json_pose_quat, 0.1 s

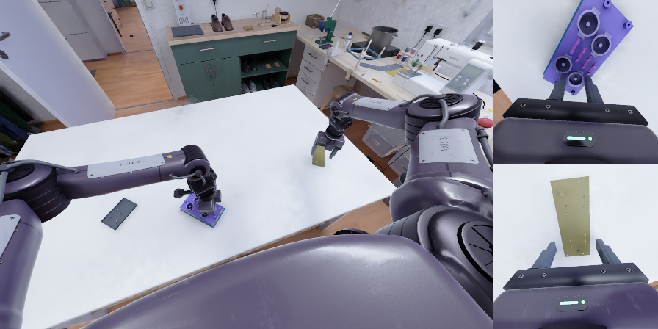R 498 -546 39, 0 0 -100, -57 -82 0, 78. L 408 21 37, 1 1 -100, 96 -28 1, 36. Base. Camera 126 -27 665, 56 -19 -81, -33 -95 0
{"right": {"position": [0.498, -0.546, 0.039], "rotation": [0.001, -0.954, 0.301, 0.002], "gripper": 0.078}, "left": {"position": [0.408, 0.021, 0.037], "rotation": [0.000, 0.801, 0.599, 0.008], "gripper": 0.036}, "base": [0.000, 0.000, 0.000]}

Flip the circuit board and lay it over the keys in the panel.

{"right": {"position": [0.498, -0.546, 0.026], "rotation": [0.001, -0.954, 0.299, 0.000]}}
